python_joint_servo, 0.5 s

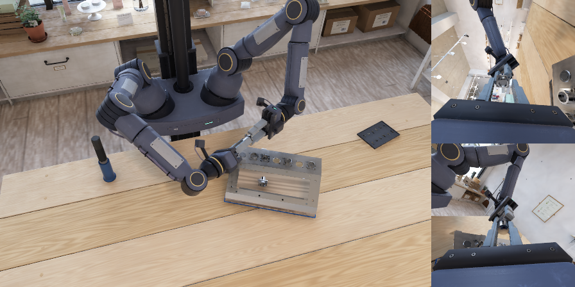R joints 4 67 29 68 41 81 19, 479 106 229, -50 87 0, 61 35 71, 22. L joints 31 28 9 122 86 68 -68, 462 136 228, 50 -87 0, 0 0 -100, 38. Torso joints 456. Base. Camera 1206 -183 1092, -64 17 -75, 26 96 -1
right.servo_j([0.070, 1.171, 0.501, 1.179, 0.722, 1.418, 0.332])
right.gripper.move(0.022)
left.servo_j([0.537, 0.496, 0.153, 2.128, 1.509, 1.178, -1.193])
left.gripper.move(0.038)
torso.move(0.456)
base.move(0.000, 0.000, 0.000)

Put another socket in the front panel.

right.gripper.move(0.000)
left.servo_j([0.535, 0.496, 0.154, 2.126, 1.510, 1.177, -1.190])
left.gripper.move(0.000)
